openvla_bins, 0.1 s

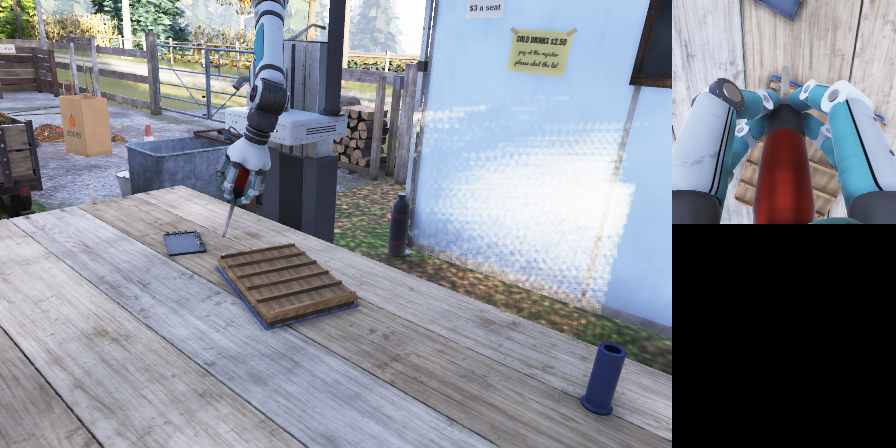R -243 -68 1178, -37 85 36, 92 38 5, 21, tips 0 -19 145, 19 -6 145, 11 15 146, -10 14 145, -17 -6 146. Base. Camera 1293, 5 -94 -34

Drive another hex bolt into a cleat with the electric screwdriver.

134 130 140 124 118 148 10 128 128 128 128 128 128 128 128 128 128 128 128 128 128 128 128 128 128
